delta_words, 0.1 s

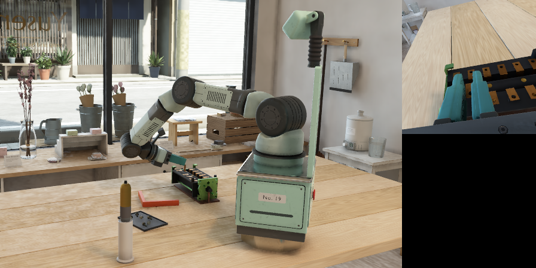R -62 503 1971, 84 35 42, 45 1 -89, 13. Camera 623, 1 20 98, 100 -3 0

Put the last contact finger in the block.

R down 4 tipaway 0 close 3
